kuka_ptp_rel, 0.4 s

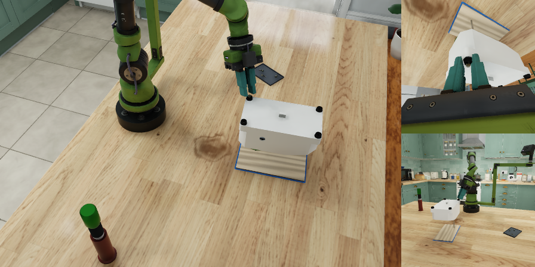R joints -23 -3 -9 120 -46 62 58, 360 2 218, 31 -32 -89, 71 71 0, 16. Camera 497 -789 904, -22 63 -74, 94 34 0

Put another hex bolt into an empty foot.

PTP_REL {A1 -0.10, A2 -1.19, A3 0.28, A4 -2.80, A5 0.31, A6 4.35, A7 -3.52}
GRIP(33.3)
